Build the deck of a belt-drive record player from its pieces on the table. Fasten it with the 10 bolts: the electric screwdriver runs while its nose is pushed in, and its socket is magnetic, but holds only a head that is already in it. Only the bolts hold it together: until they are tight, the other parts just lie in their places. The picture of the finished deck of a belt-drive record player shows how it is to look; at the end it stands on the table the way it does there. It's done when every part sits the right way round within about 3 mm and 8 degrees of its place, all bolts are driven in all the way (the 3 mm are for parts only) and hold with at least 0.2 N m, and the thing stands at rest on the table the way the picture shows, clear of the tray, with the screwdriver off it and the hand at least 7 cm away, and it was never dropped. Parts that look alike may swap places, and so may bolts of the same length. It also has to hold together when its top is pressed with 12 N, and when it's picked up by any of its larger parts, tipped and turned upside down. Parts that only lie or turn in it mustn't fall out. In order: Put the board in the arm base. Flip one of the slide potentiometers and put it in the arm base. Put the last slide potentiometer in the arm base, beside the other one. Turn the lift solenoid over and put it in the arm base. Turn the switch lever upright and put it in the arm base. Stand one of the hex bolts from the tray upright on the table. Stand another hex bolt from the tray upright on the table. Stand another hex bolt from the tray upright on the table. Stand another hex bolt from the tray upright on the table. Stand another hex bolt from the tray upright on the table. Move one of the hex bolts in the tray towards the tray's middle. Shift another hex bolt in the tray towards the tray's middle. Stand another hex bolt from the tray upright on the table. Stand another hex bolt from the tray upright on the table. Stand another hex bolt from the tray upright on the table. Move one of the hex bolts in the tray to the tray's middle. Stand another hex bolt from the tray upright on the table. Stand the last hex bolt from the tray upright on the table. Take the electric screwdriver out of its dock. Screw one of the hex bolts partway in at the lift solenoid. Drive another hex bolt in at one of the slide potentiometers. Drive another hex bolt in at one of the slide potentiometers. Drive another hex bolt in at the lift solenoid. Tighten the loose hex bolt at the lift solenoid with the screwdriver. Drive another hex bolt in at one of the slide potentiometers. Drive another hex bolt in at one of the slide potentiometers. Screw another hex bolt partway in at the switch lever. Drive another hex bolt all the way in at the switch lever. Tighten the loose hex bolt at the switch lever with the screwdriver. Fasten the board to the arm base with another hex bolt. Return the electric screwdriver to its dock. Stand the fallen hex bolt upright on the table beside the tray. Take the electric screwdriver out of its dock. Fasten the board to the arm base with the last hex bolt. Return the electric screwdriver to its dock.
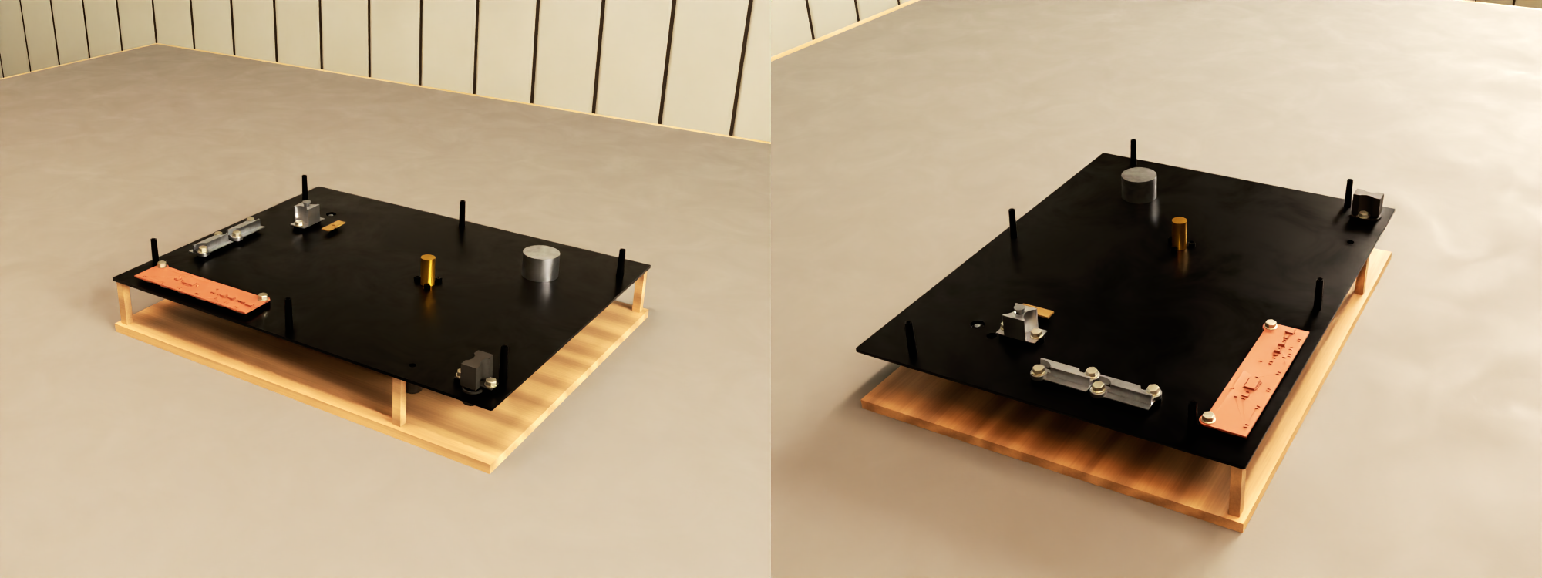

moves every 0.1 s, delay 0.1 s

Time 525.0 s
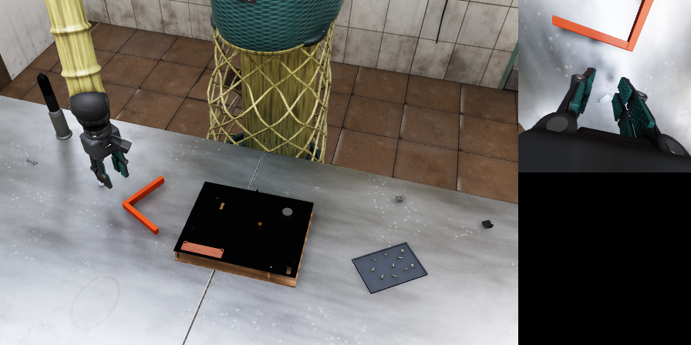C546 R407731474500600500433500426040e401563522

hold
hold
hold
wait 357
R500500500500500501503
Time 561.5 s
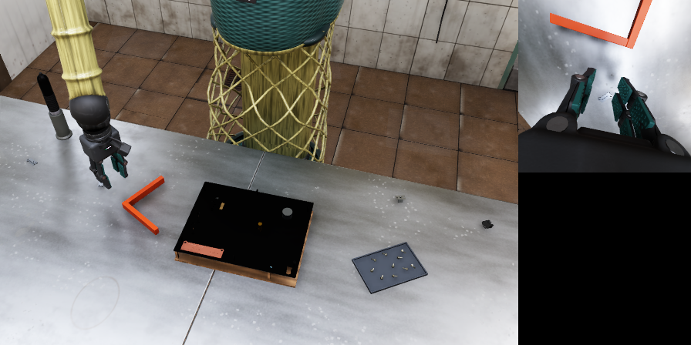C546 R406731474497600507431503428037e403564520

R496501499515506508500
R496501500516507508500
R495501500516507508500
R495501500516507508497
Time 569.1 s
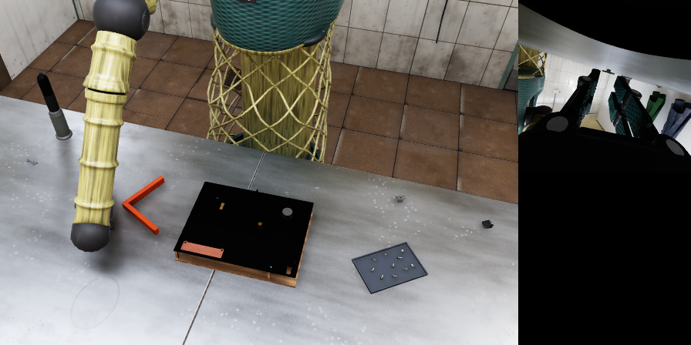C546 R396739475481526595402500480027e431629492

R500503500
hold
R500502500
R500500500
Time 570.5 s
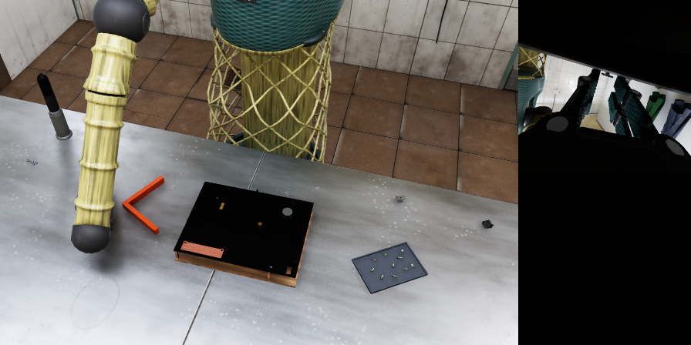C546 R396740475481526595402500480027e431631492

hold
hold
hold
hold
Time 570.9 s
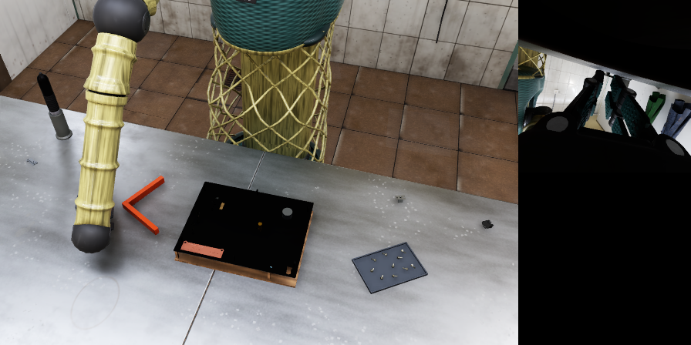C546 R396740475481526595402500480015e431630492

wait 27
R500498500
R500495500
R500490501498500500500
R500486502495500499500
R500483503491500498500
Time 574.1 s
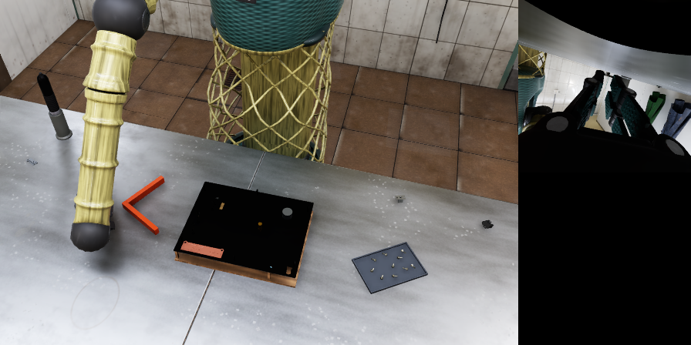C546 R396738475480527594402500480015e431628492

R500484504487500497500
R500486505483501496500
R499489505481501496500
R499492504481500496500
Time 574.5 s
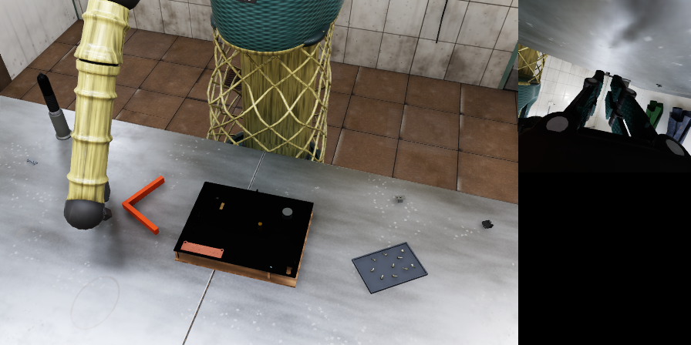C546 R396732477482544588402500480015e430609494

R500493504481500496500
R499494504481500496500
R499496504481500496500
R499497504481500496500
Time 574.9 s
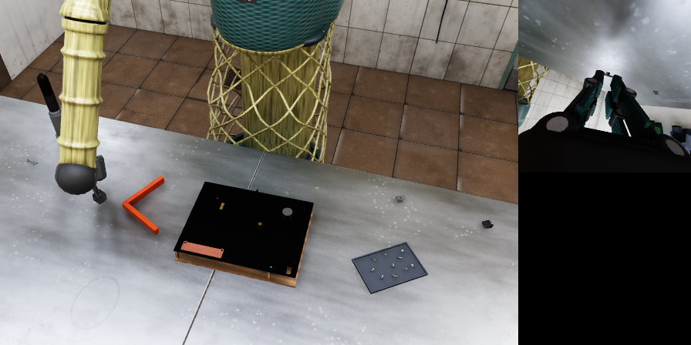C546 R395729478485568572402500480015e426589500

R499497503481501496500
R500497504481501496500
R500498504481500496500
R500499504481500496500
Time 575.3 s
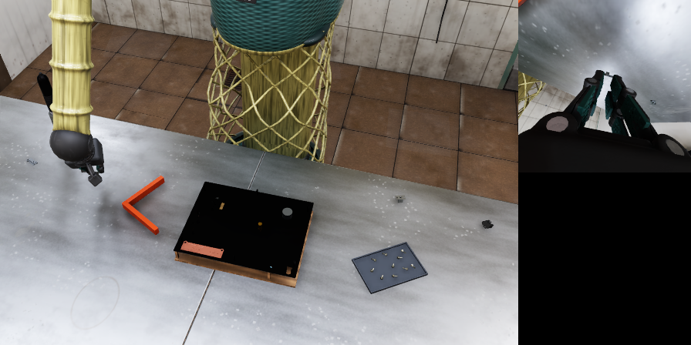C546 R395728480489586551402499480015e420574508

R499499504482500496500
R499500505482500496500
R499501505481500495500
R499502504481500495500
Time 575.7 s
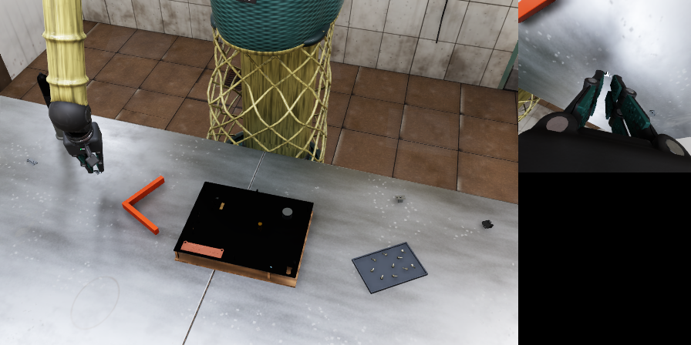C546 R395728482494597525402499480015e413563517

R499502504481500496500
R499503504481500496500
R499503504481500496500
R499505504482500496500
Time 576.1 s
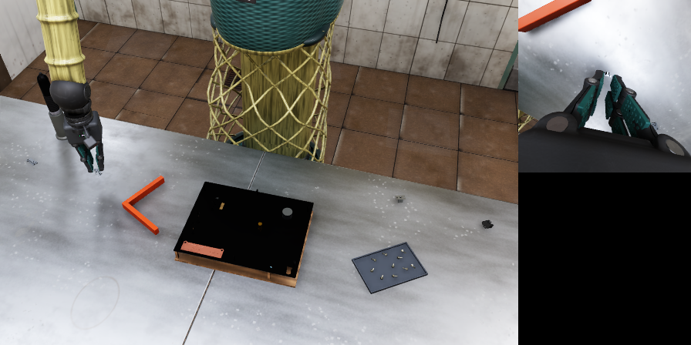C546 R394729483500600497402500480015e401558526

R499506504482500496500
R499508504481500496500
R499510504482500496500
R499511504484500497500
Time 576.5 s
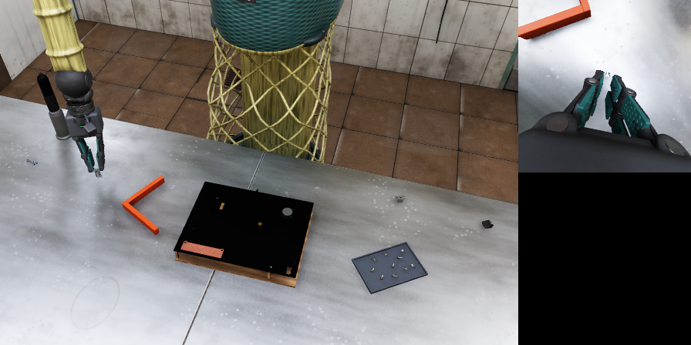C546 R394731485506595471402500480015e387560534

R499512503488500497500
R500512502491500498500
R500512503494500499500
R500509502
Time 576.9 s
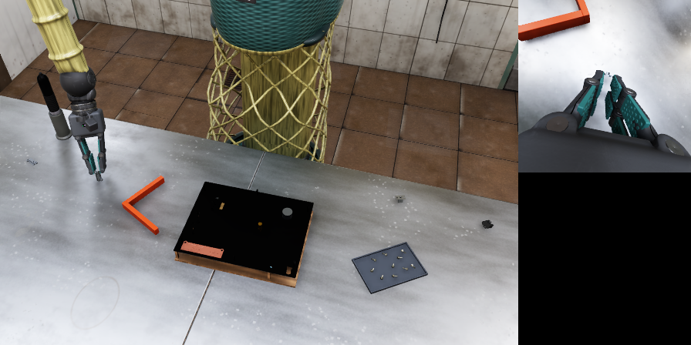C546 R394736486510588453402500480015e373569538

hold
hold
hold
hold
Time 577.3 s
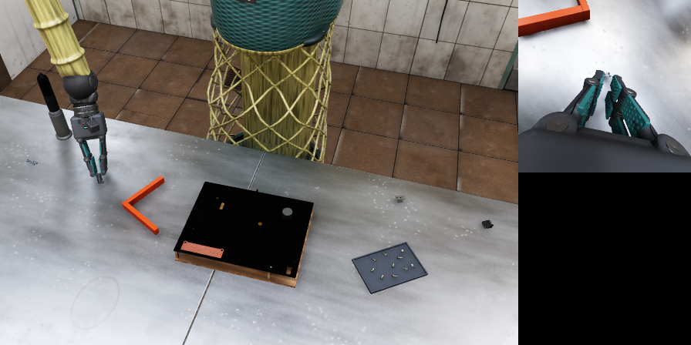C546 R394739486510587451402500480015e371571538

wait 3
R501500500
R501501500
R501502500
hold
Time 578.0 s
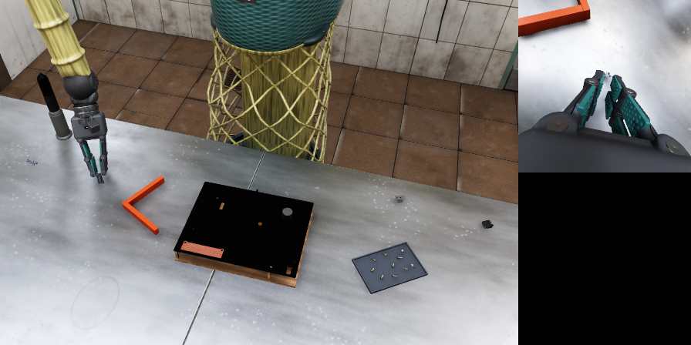C546 R394739486510587451402500480015e372572538

R500501500
R500502500
R501502500
R501499500
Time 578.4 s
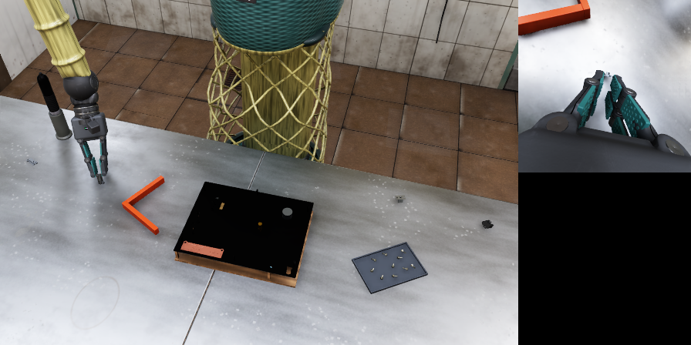C546 R394739486510586451402500480015e371572538

hold
R500500500
hold
hold
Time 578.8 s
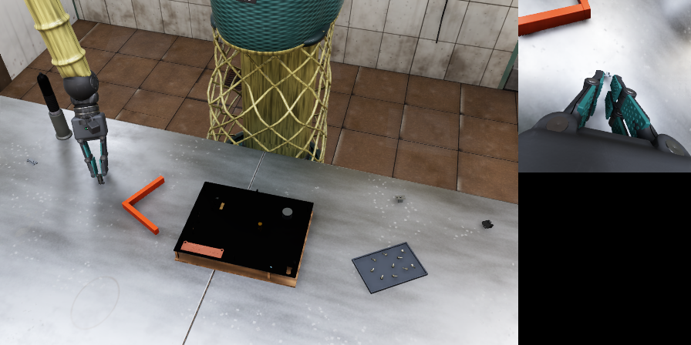C546 R394739486510587451402500480015e372572537

hold
hold
hold
hold
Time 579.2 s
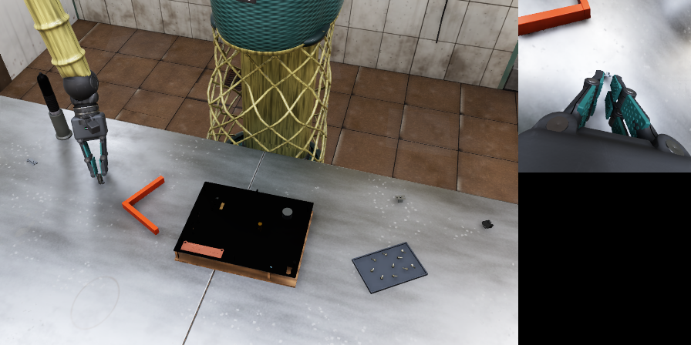C546 R394739486510587451402500480015e371572538

R501500500500500500514
R501500500500500500512
hold
hold
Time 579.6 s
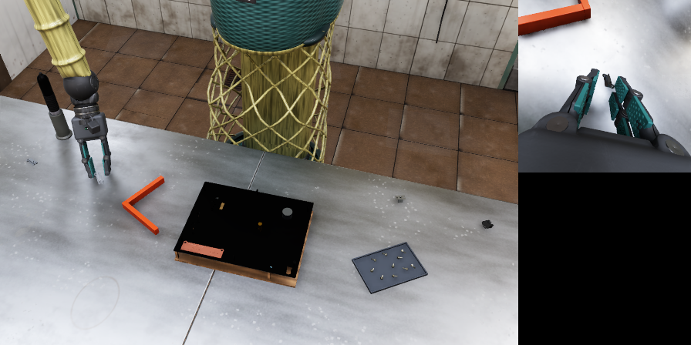C546 R394739486510587451402500480026e371572538

R500499500
hold
R500498500
R500495500
R502490498500500500513
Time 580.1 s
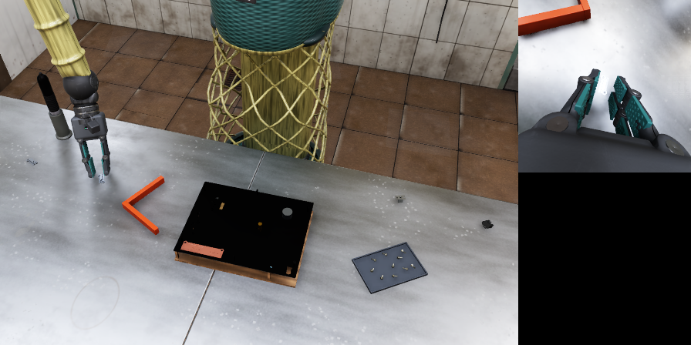C546 R394739486510587451402500480027e372572538

R505485493
R508482488
R508483486
R506488489
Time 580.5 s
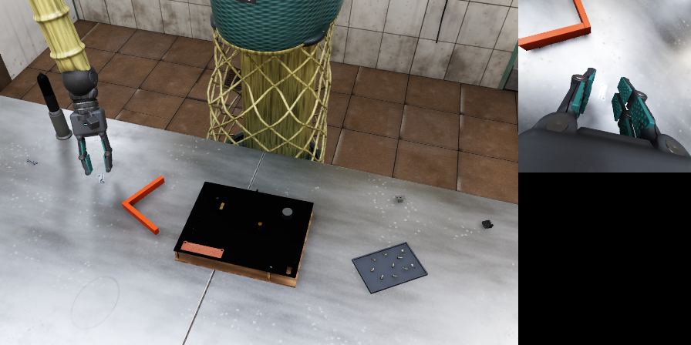C546 R396732483510587451402500480040e374567539

R503494494
hold
hold
hold
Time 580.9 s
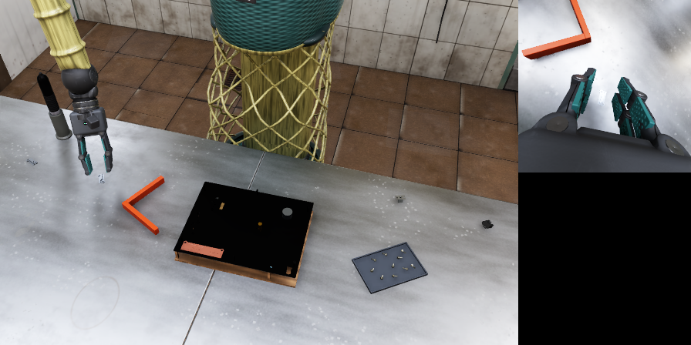C546 R397730481510587451402500480040e377564539

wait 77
R501500500500500500503
R500501500502500500500
R500501499505500501491
R499502498509500502500
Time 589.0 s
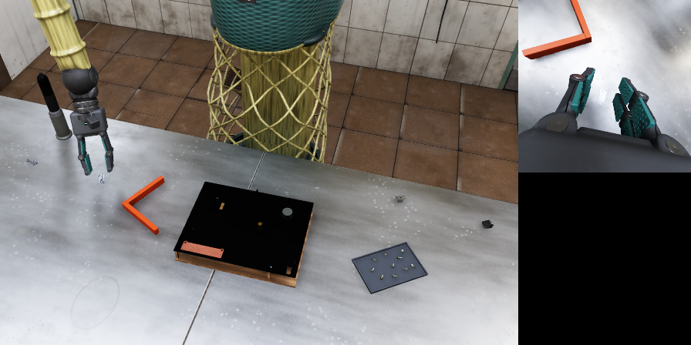C546 R397730481510587452402500480043e377564538

R499503498513499503486
R499504498516500504500
R499504498517500504500
R500504498517500504497
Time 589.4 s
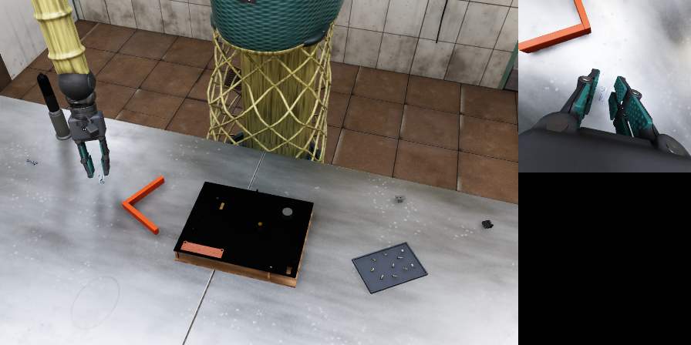C546 R396732480507594468402500480027e387562532

R499504498516500503500
R499504498514500503500
R499503498511500503500
R500502498508500502500
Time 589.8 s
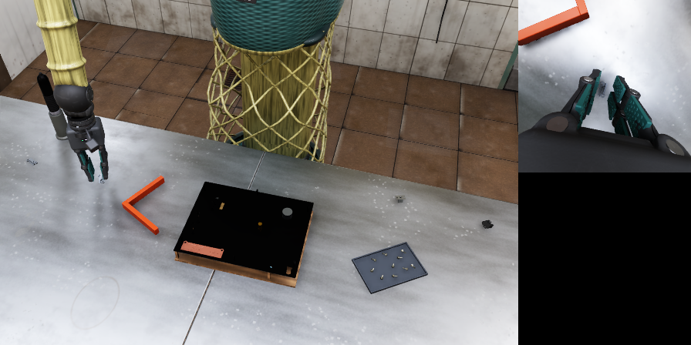C546 R396734479502599490402500480024e398562524

R500501499506500501500
hold
hold
R500500500
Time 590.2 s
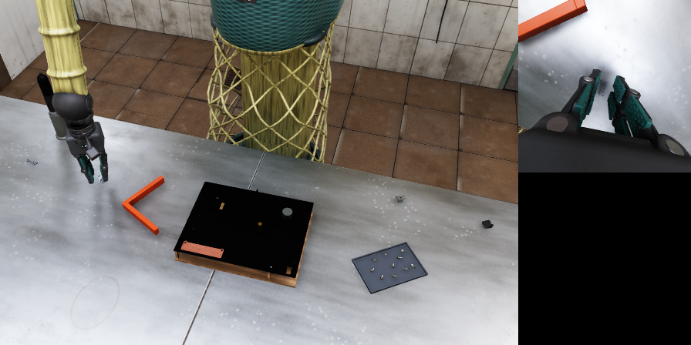C546 R396734479501600499402500480024e402564521

hold
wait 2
R500500500501500500500
hold
hold
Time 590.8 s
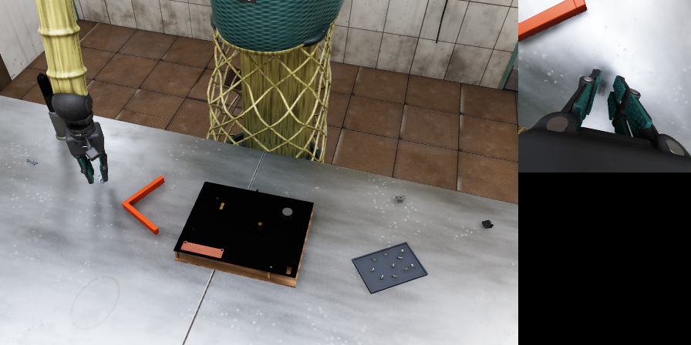C546 R395735479501600500402501480024e402564521

hold
R501499500
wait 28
R500500500500500500496
R500502500
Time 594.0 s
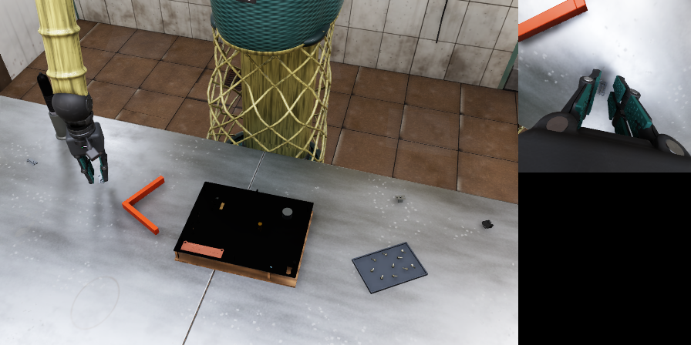C546 R396735479501600500402501480024e402564521

R500504500500500500496
R500505500
R500505500500500501496
R500504500
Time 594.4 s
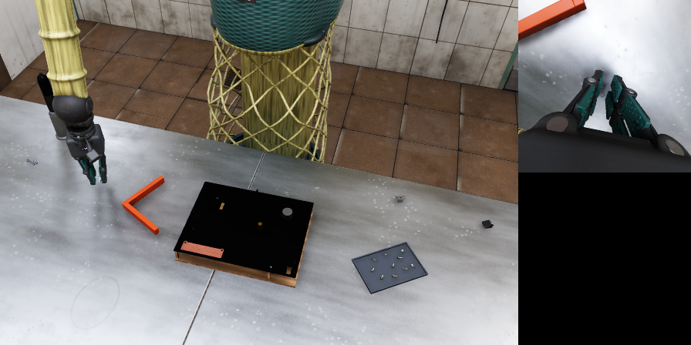C546 R395736479501600500402501480012e402565520

R501504500
R500505501
R500505501
R499504500
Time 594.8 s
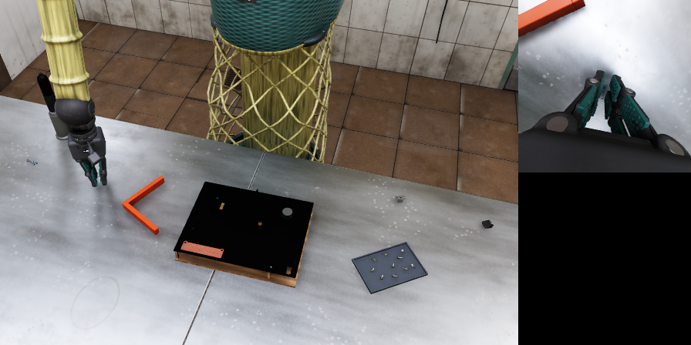C546 R395738479500600500402500480012e403567519

R500504500
R500504501
R500504501
R500504501
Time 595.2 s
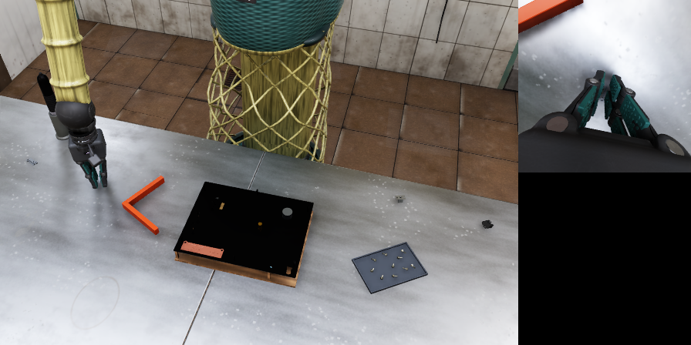C546 R395740479500600500402500480012e403568518

R500504501
R500504500
R500503500
R500502500
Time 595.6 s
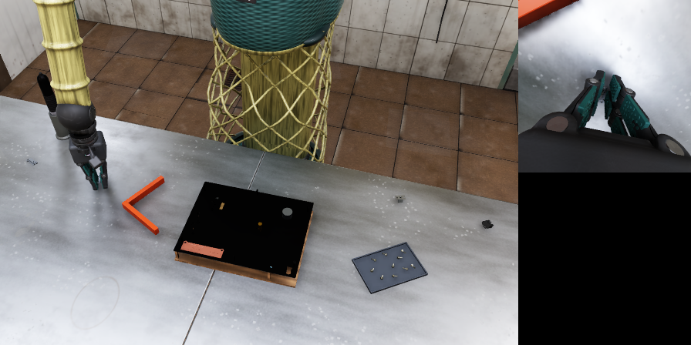C546 R395742479500600500402500480012e402570517

R500500500
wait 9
R501500500499501500500
R502500501499501500488
hold
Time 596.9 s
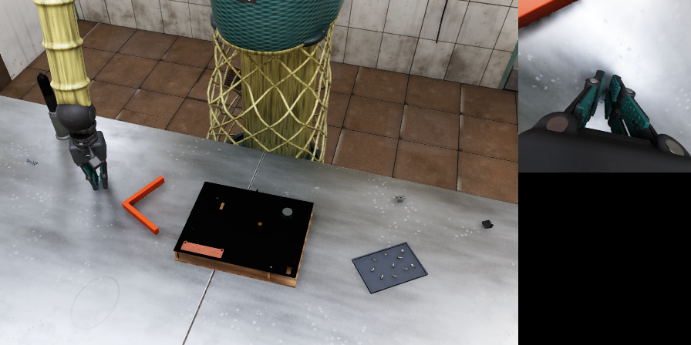C546 R395742479500600500402500481012e402570517

hold
hold
hold
hold
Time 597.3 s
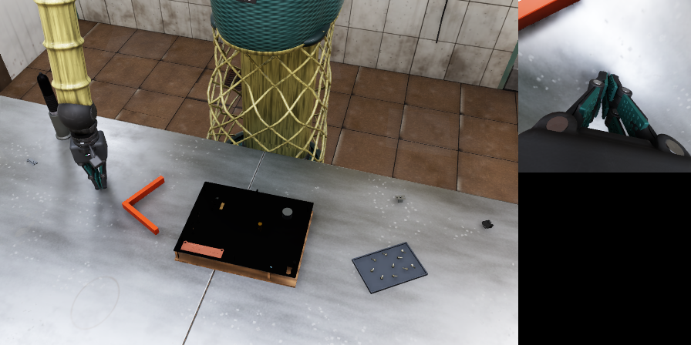C546 R396742479500600499402500481004e403570517

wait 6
R500499500
R500493499
R499487499
R500486500
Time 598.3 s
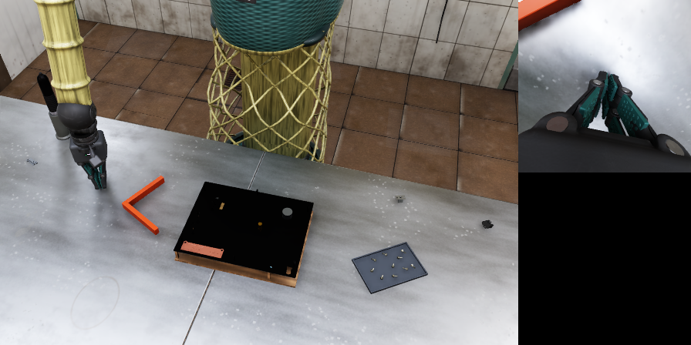C546 R395741479500600499402500481004e402569517

R501490500
R501495499
hold
hold
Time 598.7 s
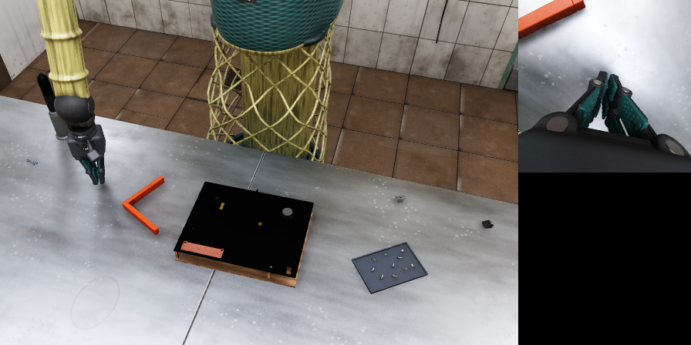C546 R396737479500600499402500481004e403566519

hold
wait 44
R501498500500499500500
R504491498500496500500
R507485496501492499500
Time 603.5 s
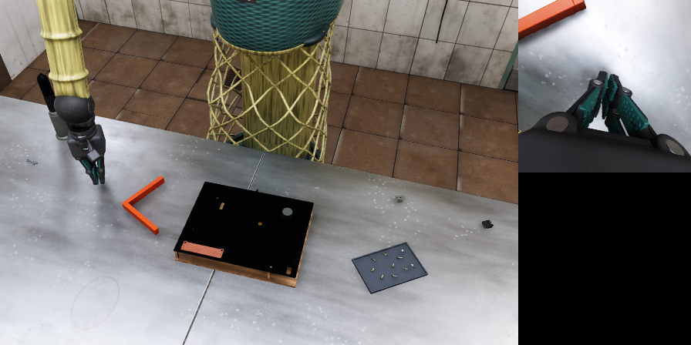C546 R396736479500600499402500480004e403565520

R512483494501487499500
R515485492501484499500
R516488491501482499500
R517491490501481498500
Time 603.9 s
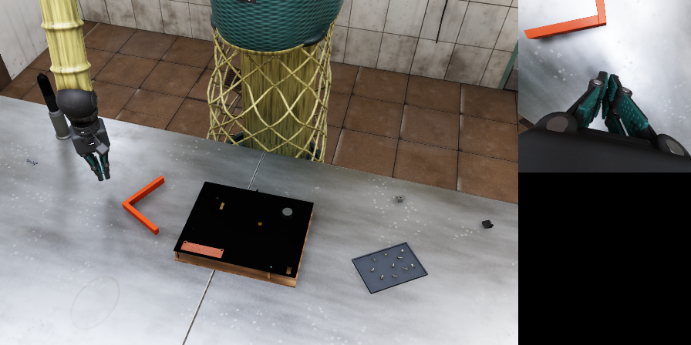C546 R401730476501600501408501461004e403561522

R516492490501481498500
R516493491501482498500
R516493491500482498500
R516493490500481499500
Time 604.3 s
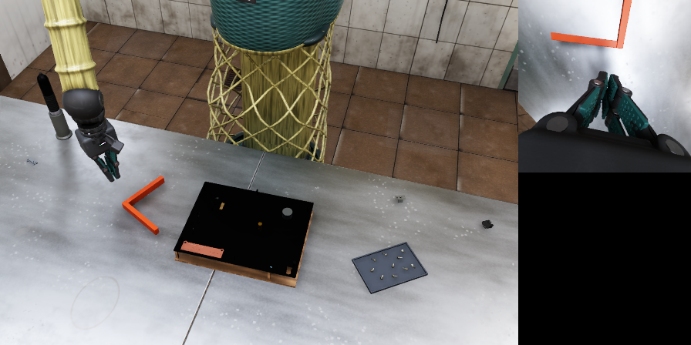C546 R408726472503600503423504437004e401561524

R516494490500481499500
R517495491500481499500
R517496491500481498500
R517496490500481498500
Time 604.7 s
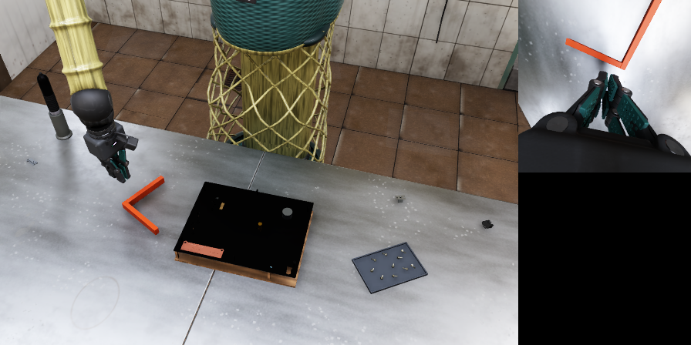C546 R415724468504600504444505417004e400561524

R516496490500482499500
R517496490499482499500
R517496490499481499500
R517497489500481499500
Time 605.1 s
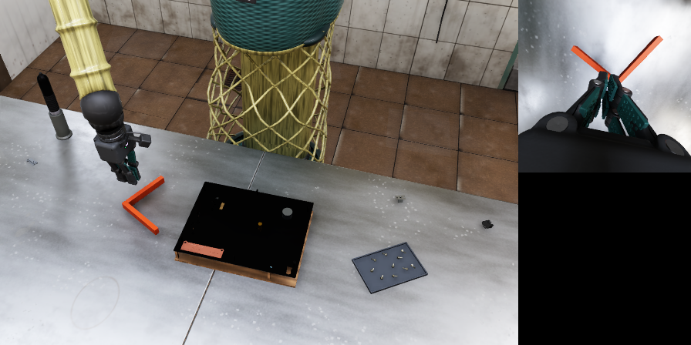C546 R422722463504600505469506405004e399563523

R517497489500481499500
R517497490499481499500
R517497490499482499500
R517497490499482499500
